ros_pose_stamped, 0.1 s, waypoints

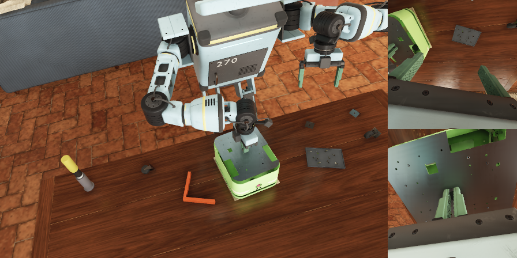R 469 -96 918, 0 0 -100, 99 12 0, 8. L 413 197 1112, 24 -9 -97, 34 94 0, 110. Base. Camera 1095 -323 1862, -64 5 -77, 23 97 -13
right_pose: {position: {x: 0.4686, y: -0.0965, z: 0.9180}, orientation: {x: 0.664, y: 0.748, z: 0.000, w: 0.002}}
right_gripper: {position: 0.0076}
left_pose: {position: {x: 0.4129, y: 0.1966, z: 1.1123}, orientation: {x: 0.172, y: 0.976, z: -0.023, w: 0.129}}
left_gripper: {position: 0.1100}
base: {forward: 0.0000, left: 0.0000, turn_left: 0.000}

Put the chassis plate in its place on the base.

right_pose: {position: {x: 0.4675, y: -0.0964, z: 0.9123}, orientation: {x: 0.664, y: 0.748, z: -0.001, w: 0.002}}
right_gripper: {position: 0.0003}
left_pose: {position: {x: 0.4124, y: 0.1966, z: 1.1132}, orientation: {x: 0.171, y: 0.977, z: -0.026, w: 0.127}}
base: {forward: 0.0000, left: 0.0002, turn_left: 0.000}
